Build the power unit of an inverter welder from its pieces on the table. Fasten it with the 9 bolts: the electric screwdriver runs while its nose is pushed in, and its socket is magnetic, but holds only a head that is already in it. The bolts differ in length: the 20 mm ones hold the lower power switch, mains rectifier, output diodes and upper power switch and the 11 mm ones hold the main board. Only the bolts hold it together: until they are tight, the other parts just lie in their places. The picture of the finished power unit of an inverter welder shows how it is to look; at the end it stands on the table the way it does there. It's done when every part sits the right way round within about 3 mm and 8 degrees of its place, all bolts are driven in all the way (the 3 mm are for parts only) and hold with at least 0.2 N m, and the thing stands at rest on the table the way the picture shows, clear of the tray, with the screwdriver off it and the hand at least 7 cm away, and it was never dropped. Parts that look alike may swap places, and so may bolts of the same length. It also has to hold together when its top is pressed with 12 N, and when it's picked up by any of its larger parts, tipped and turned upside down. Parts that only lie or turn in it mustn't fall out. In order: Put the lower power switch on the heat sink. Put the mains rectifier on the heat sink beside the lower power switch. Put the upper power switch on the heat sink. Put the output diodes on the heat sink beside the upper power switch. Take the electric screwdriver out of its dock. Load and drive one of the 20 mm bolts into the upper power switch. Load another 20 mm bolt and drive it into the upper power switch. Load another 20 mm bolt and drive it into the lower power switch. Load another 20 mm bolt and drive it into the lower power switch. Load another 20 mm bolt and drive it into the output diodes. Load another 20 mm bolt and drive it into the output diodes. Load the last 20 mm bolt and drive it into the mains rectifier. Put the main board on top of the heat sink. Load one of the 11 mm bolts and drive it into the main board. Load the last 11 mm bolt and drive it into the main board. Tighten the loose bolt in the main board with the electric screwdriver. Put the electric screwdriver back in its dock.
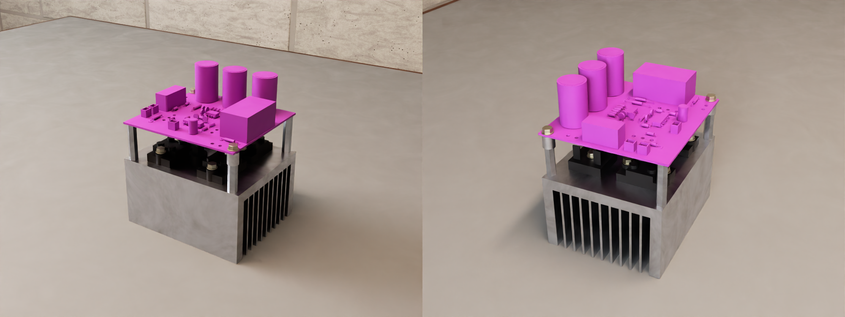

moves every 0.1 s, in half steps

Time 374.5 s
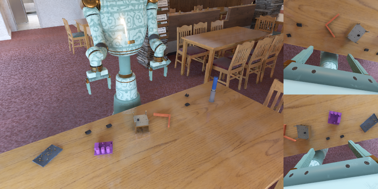C531 R437643497500600500413500451110e431603567 L527653557501600500413500451110e523606629

hold
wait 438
B501495500
B502484500
B503473500
B504464500
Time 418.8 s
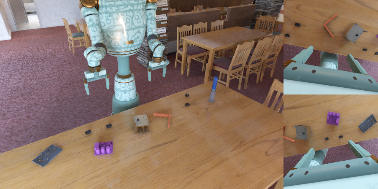C531 R433642494500600500413500451110e426603564 L524653554500600500413500451110e518606626

B504459500
B504458500
B504463500
B503473499
B502485499
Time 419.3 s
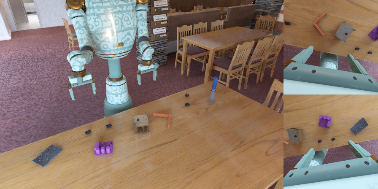C531 R416643482500600500413500451110e411603553 L507653542501600500413501451110e503606614

hold
R506496505
hold
hold
hold
